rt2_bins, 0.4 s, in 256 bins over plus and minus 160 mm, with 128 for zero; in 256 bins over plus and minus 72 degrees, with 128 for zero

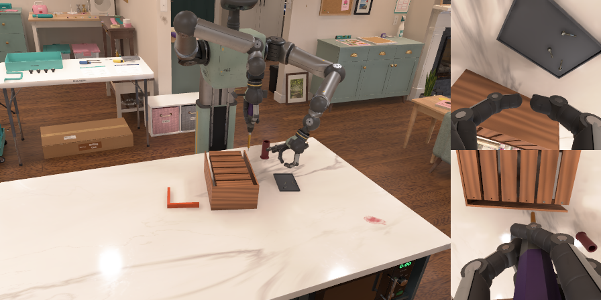R 504 -87 1080, 4 0 -100, -99 12 -4, 23, tips 0 -10 144, 23 -9 141, 0 30 146, -23 -8 141. L 541 75 857, -6 -46 -88, 97 18 -16, 8, tips 0 14 129, 23 -102 129, 0 -12 131, -23 -103 129. Base. Camera 1864 -816 1729, -81 36 -46, 38 92 5

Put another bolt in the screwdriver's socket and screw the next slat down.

0 137 111 102 128 128 128 238 128 128 128 128 128 128 128 128 128 128 128 128 162 122 90 167 129 135 238 128 128 128 128 128 128 128 128 128 128 128 128 128 128 128
